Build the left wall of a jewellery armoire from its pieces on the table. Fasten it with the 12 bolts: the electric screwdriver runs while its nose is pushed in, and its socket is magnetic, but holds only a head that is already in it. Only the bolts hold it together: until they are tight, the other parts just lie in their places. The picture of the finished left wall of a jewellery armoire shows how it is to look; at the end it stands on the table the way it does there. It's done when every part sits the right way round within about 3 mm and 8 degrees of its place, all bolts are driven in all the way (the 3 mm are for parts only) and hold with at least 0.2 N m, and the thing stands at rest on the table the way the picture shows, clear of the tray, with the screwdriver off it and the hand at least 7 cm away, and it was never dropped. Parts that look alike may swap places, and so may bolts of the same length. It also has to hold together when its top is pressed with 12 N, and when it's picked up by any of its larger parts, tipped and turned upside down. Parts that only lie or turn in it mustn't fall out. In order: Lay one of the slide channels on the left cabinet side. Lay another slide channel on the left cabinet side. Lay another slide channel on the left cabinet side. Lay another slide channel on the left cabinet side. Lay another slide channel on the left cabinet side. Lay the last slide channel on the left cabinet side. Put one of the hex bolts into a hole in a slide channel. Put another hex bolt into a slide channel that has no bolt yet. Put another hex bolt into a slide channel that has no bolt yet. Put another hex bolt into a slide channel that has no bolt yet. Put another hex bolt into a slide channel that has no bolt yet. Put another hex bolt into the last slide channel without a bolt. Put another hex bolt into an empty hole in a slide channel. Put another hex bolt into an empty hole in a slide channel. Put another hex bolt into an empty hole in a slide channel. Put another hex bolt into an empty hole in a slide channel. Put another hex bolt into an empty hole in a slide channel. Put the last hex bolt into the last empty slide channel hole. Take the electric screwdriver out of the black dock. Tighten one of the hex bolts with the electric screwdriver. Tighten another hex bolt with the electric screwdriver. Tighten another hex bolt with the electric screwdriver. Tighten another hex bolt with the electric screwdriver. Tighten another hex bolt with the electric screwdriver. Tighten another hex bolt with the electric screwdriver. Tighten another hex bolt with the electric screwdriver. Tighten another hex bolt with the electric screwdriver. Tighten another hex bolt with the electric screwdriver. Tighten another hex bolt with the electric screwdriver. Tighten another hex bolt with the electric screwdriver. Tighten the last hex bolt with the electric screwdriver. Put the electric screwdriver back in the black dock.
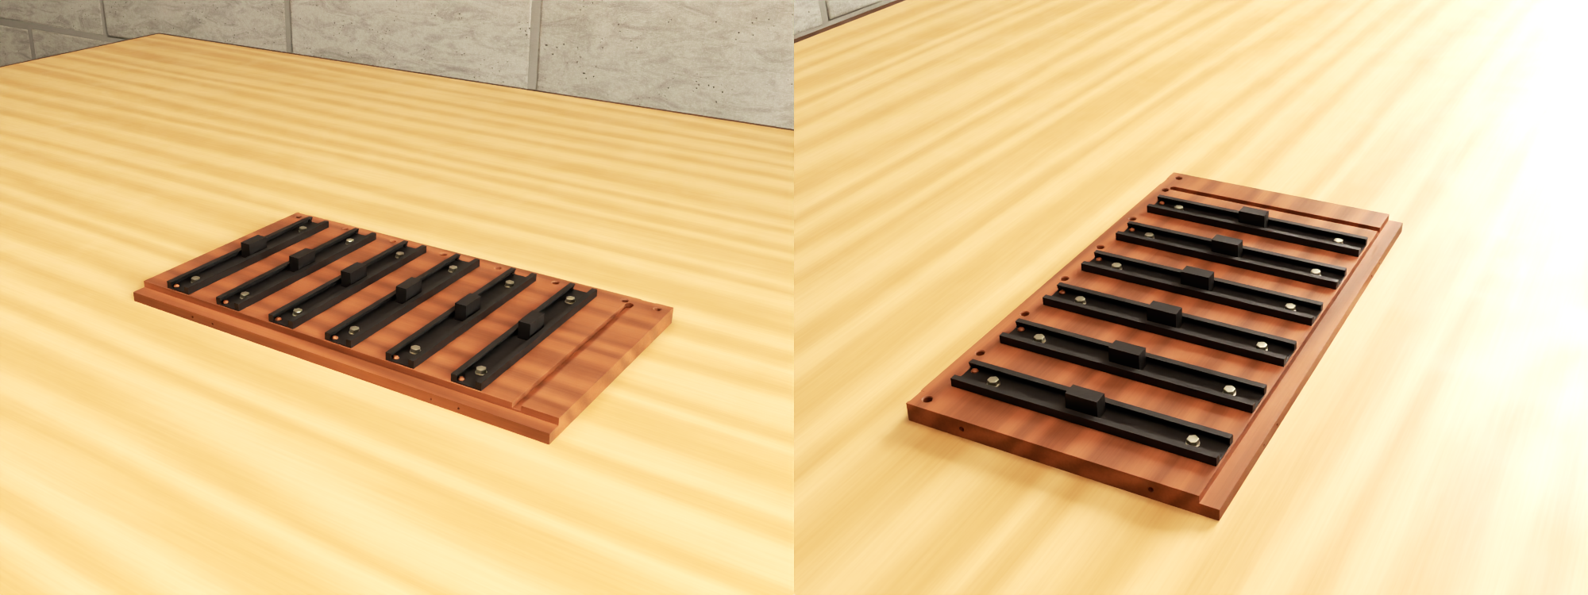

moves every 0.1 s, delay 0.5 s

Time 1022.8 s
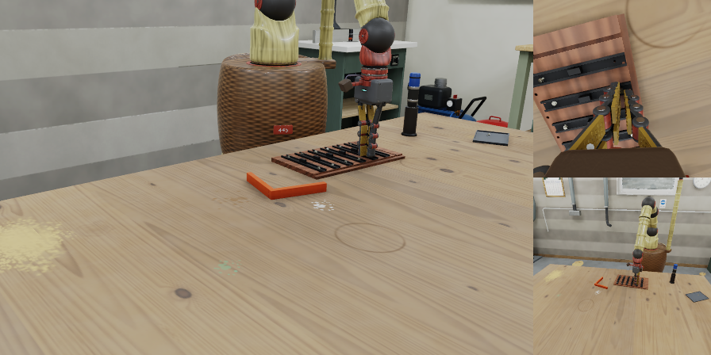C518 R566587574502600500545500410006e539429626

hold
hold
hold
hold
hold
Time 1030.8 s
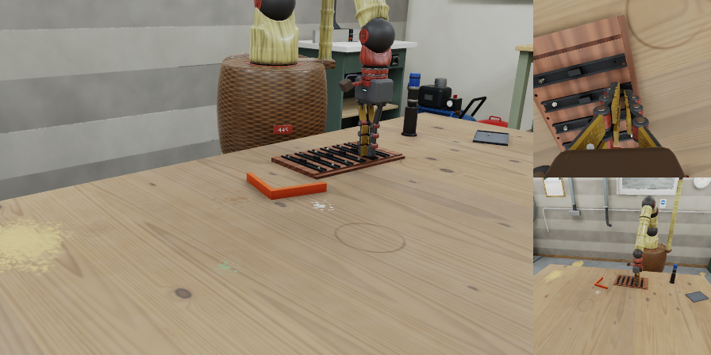C518 R567587574502600500545499410005e540430626

hold
hold
hold
hold
hold
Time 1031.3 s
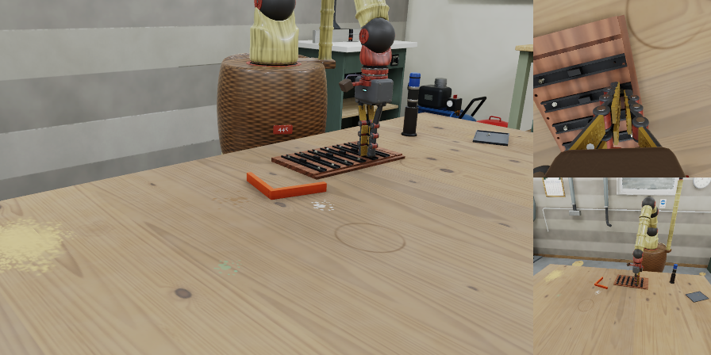C518 R567587574502600500545499410005e540430626

hold
hold
hold
hold
hold
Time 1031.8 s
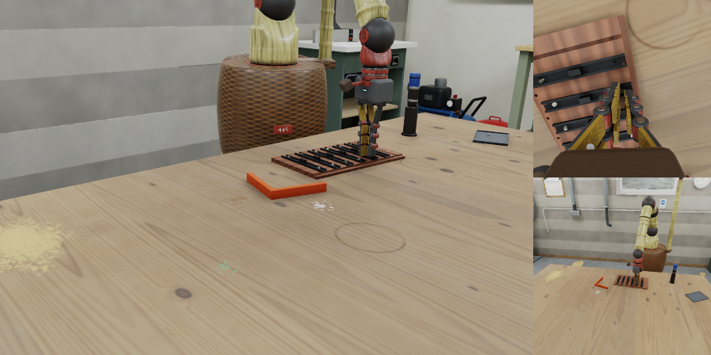C518 R567587574502600500545499410005e540430626

hold
hold
hold
hold
hold
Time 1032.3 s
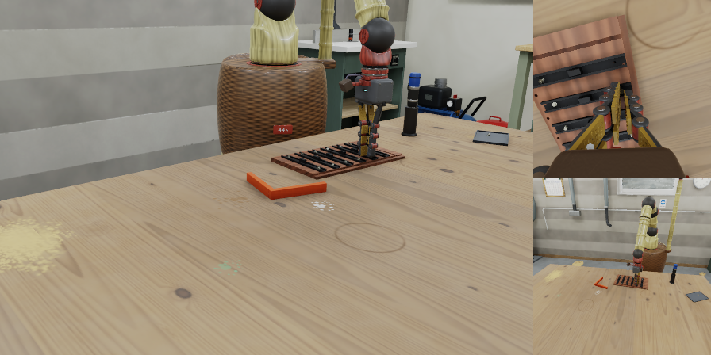C518 R567587574502600500545499410005e540430626

hold
hold
hold
hold
hold
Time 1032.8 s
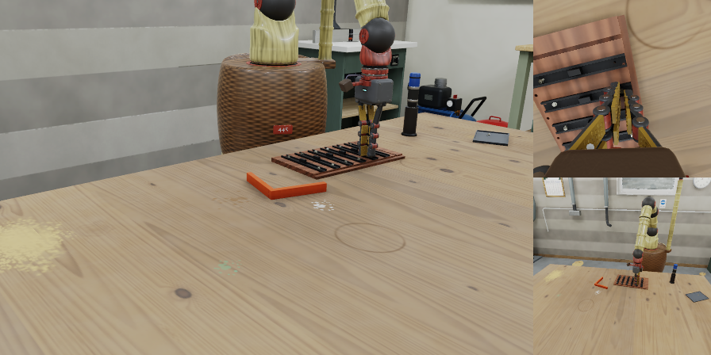C518 R567587574502600500545499410005e540430626

hold
hold
hold
hold
R499500501
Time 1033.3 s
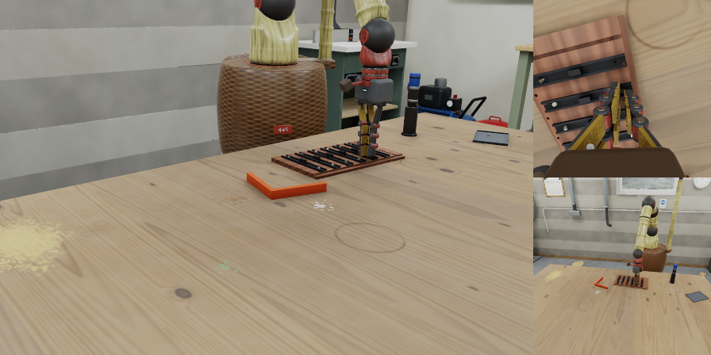C518 R567587574502600500545499410005e540430626

R499498501
R499496501
R499494501
R499493501
R498495500
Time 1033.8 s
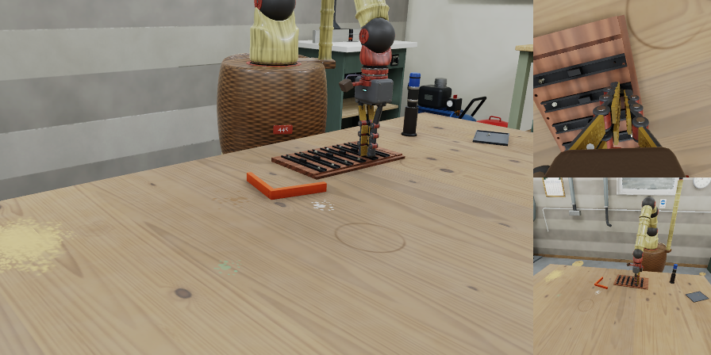C518 R567587574502600500545499410005e540430626

R499497500
hold
hold
hold
hold
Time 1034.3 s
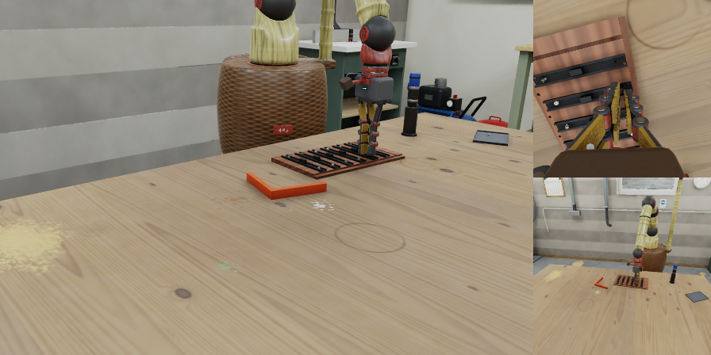C518 R567585574502600500545500410006e539428627

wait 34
R499500501
R498501501
R499502501
R499501500
R499500501
R499499501
R499499501
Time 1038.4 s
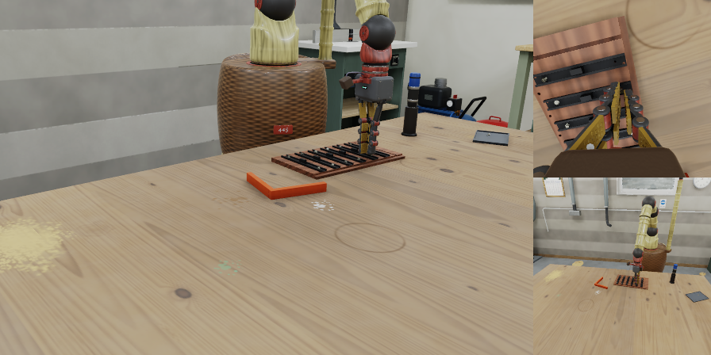C518 R567586574501600500545500410006e539429627

hold
R499498502
hold
R500499501
hold
R499499499
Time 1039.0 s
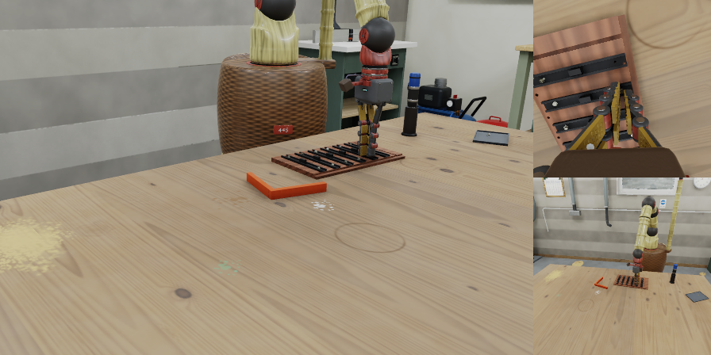C518 R567587574502600500545500410006e539429626

hold
R498499500
R498499501
hold
R499500501
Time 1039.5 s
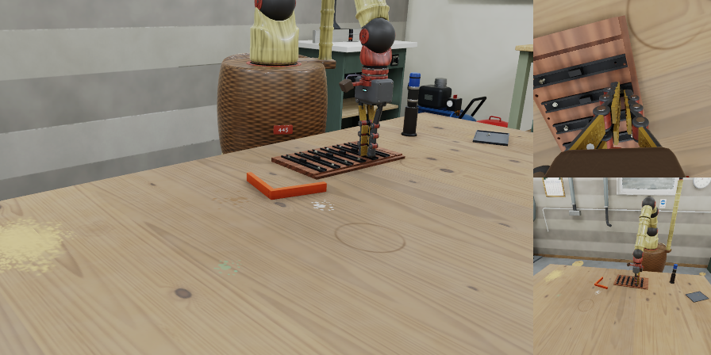C518 R567587574501600500545500410006e540430626

hold
R499500501
hold
R500499501
hold
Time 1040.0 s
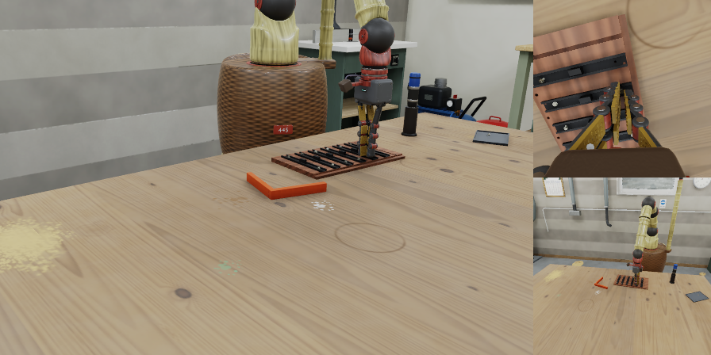C518 R567587574502600500545500410006e539430626

hold
hold
hold
hold
hold
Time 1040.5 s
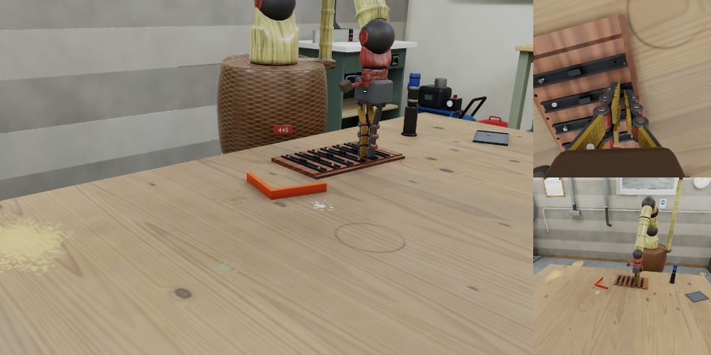C518 R567587574501600500545500410006e540430626

hold
hold
hold
hold
hold
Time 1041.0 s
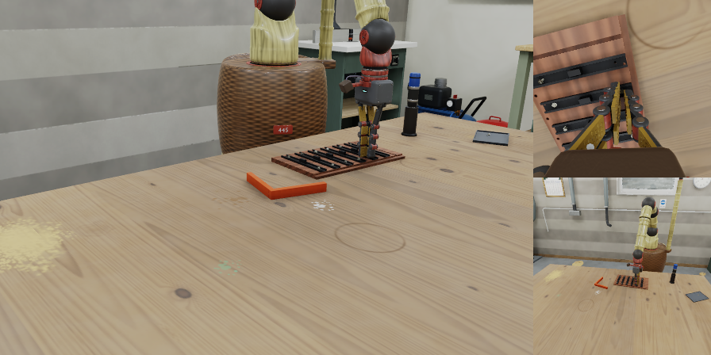C518 R567587574501600500545500410006e540430626

hold
hold
hold
hold
hold
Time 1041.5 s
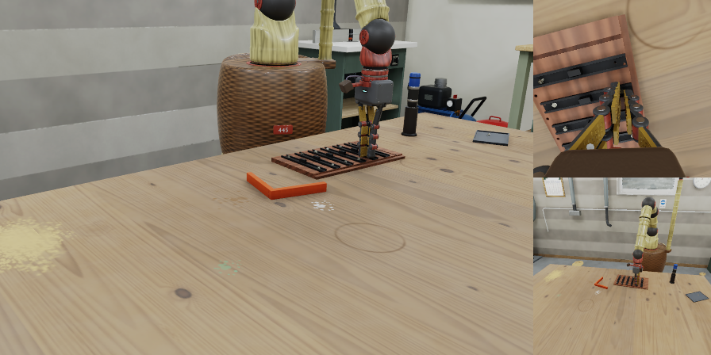C518 R567587574501600500545500411006e540430626

hold
hold
hold
hold
hold
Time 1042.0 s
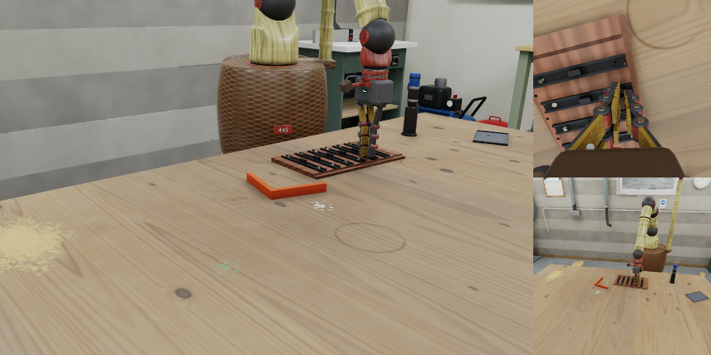C518 R567587574501600500545500411006e540430626

hold
hold
hold
hold
hold
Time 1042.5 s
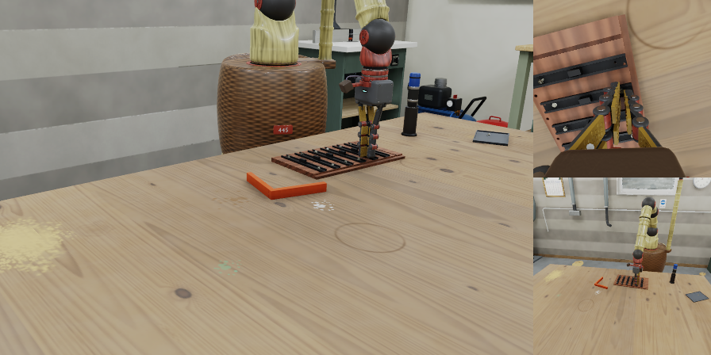C518 R567587574501600500545500411006e540430626

hold
hold
hold
hold
hold
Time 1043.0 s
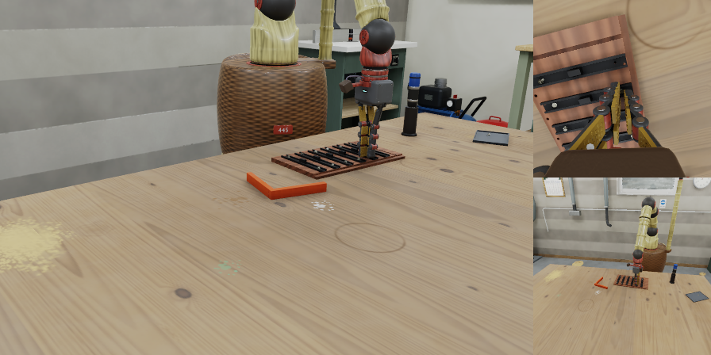C518 R567587574501600500545500411006e540430626

hold
hold
hold
hold
hold
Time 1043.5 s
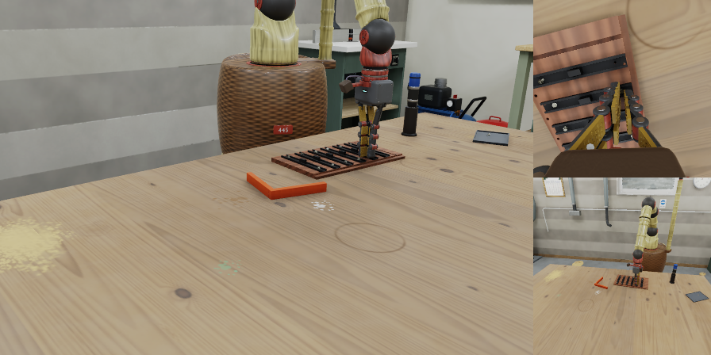C518 R567587574501600500545500411006e540430626

hold
hold
hold
hold
hold
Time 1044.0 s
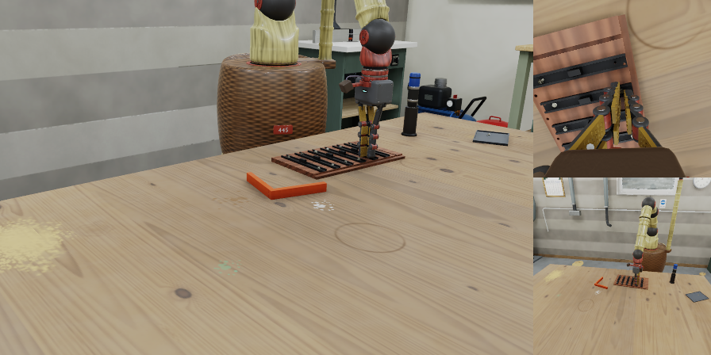C518 R567587574501600500545500411006e540430626

hold
hold
hold
hold
hold
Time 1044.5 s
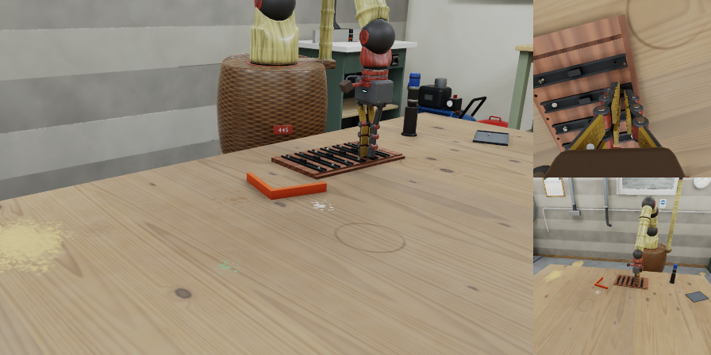C518 R567587574501600500545500410006e540430626

hold
hold
hold
hold
hold
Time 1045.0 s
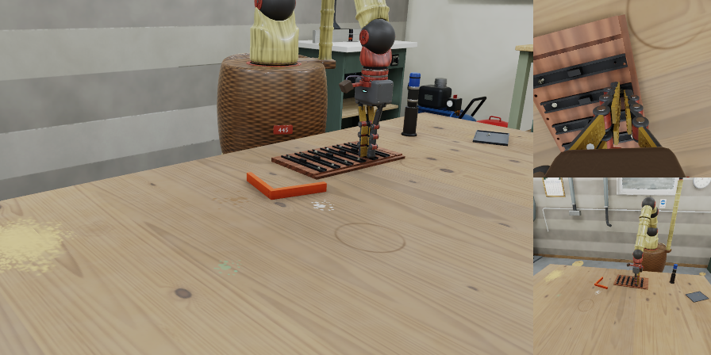C518 R567587574501600500545500410006e540430626

hold
R499499501500500500503
hold
hold
hold
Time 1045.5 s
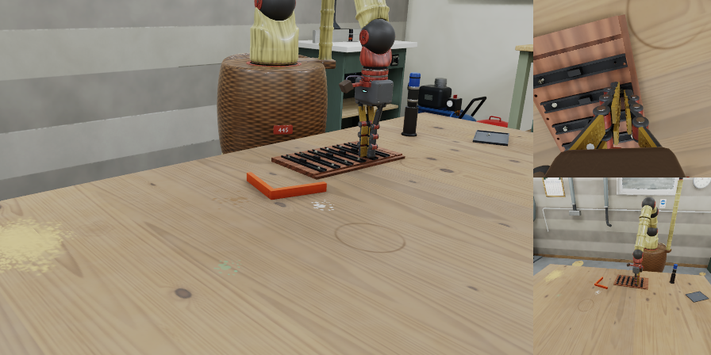C518 R567587574501600500545500410006e540430626

hold
hold
hold
R498498501
R498496501
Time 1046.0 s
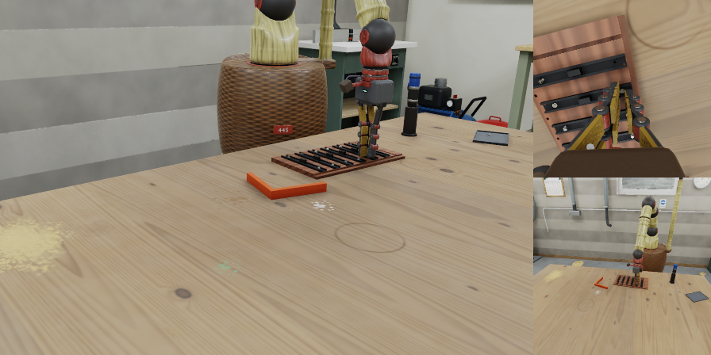C518 R567587574501600500545500411008e540430626

R499491501
R501485501500500500507
R507482505
R514481510
R522485516
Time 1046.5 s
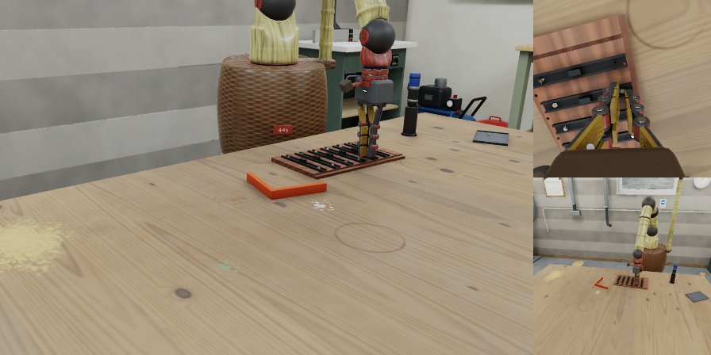C518 R567587574501600501545500411008e540430626

R529491521
R535496525
R539498527
R539500527
R538501527500500499500
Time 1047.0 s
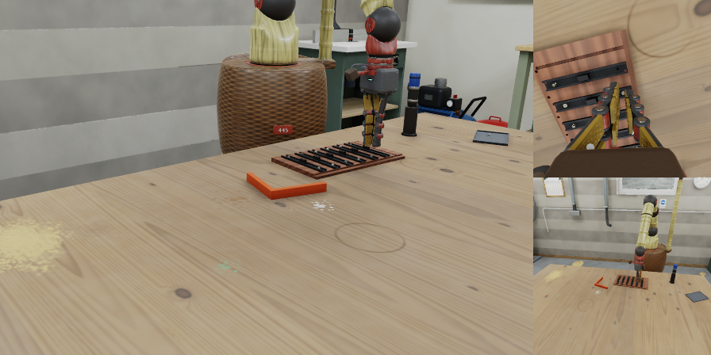C518 R573579578501600500545500411011e541425632

R539501527
R540500527
R540500528
R540500529
R539500530
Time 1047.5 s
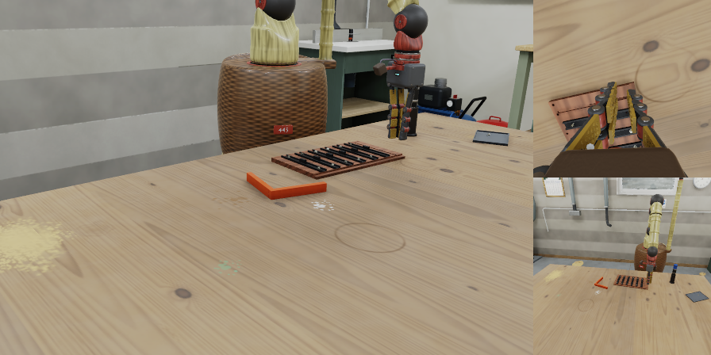C518 R593579592501600500545500410015e552425640

R539500529
R540499528
R540499528
R539499528
R538499528
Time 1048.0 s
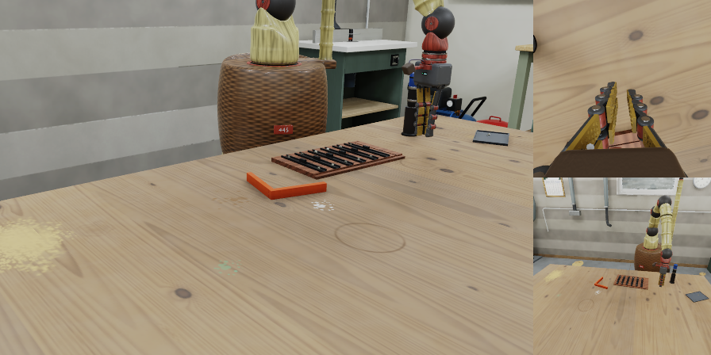C518 R614580607501600500544500410015e564427648

R537498528
R538498529
R538498530
R539498529
R540497527
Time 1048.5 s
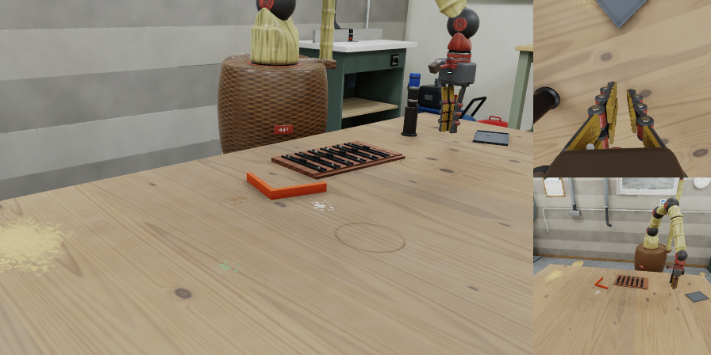C518 R636581622501600500545500410015e575431656

R540498525
R537500524
R533503524
R525505520
R517506514
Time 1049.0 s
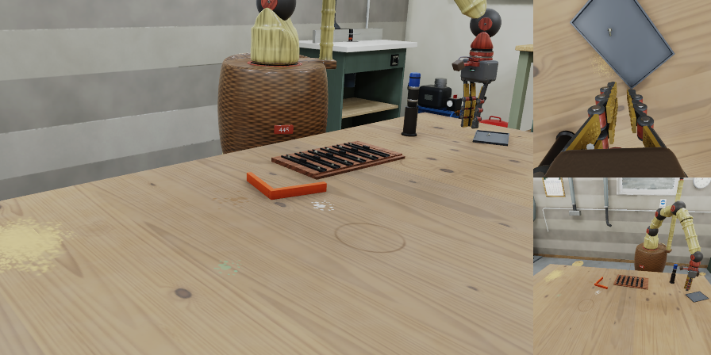C518 R657581638501600500545500410015e586437665

R509506507
R503504503
R500502501
R499500501
hold
